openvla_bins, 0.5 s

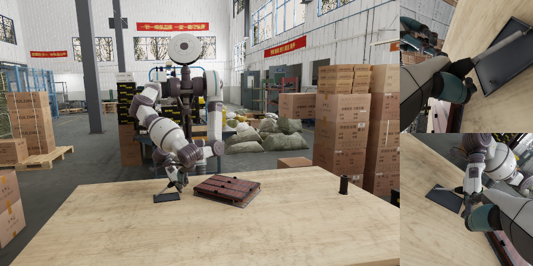R -82 295 1289, 3 98 19, -14 -18 97, 0, tips 44 95 117, 40 136 149, 8 50 80. L -90 329 1467, 55 76 36, -36 -17 92, 0, tips 47 -77 128, 29 -50 81, 8 -50 81. Base. Camera 630, -3 -98 -19

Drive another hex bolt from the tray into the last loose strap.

128 128 128 128 128 128 0 128 128 128 128 128 128 128 128 128 126 135 129 128 128 128 0 128 128 128 128 128 128 128 128 128 128 128 128
